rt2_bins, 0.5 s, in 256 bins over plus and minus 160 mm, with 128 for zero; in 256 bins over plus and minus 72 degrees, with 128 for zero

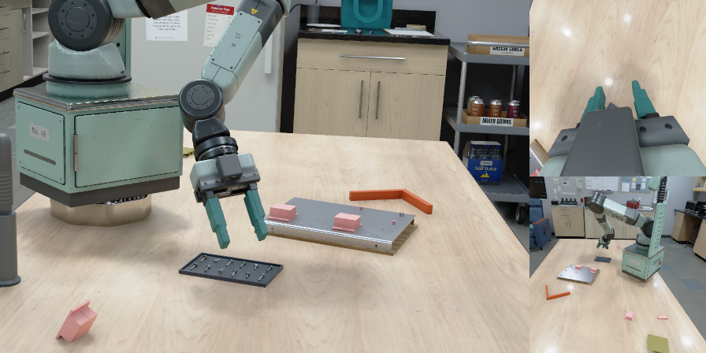R 485 -55 95, 64 -13 -75, -34 -93 -13, 50. Camera 1439 -890 502, -71 66 -24, 67 74 4

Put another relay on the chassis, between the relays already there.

0 132 72 128 131 126 58 119
